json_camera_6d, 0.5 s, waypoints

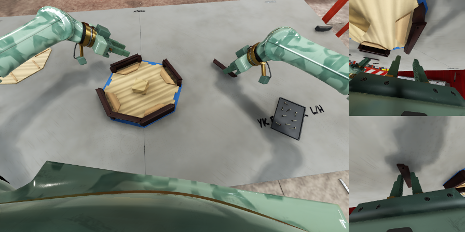R 225 -193 600, -34 4 94, -76 57 -30, 21. L -200 -260 573, 60 -2 80, -52 -77 37, 34. Base. Camera 491, 0 -43 -90
{"right": {"position": [0.225, -0.193, 0.600], "rotation": [0.550, 0.819, 0.167, -0.763, 0.573, -0.299], "gripper": 0.021}, "left": {"position": [-0.200, -0.260, 0.573], "rotation": [-0.607, 0.640, 0.471, -0.520, -0.768, 0.374], "gripper": 0.034}, "base": [0.000, 0.000, 0.000]}

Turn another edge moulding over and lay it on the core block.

{"right": {"position": [0.186, -0.187, 0.547], "rotation": [0.017, 0.999, -0.050, -0.858, -0.011, -0.514], "gripper": 0.018}, "left": {"position": [-0.199, -0.259, 0.573], "rotation": [-0.606, 0.639, 0.474, -0.516, -0.769, 0.377], "gripper": 0.034}, "base": [0.000, 0.000, -0.001]}
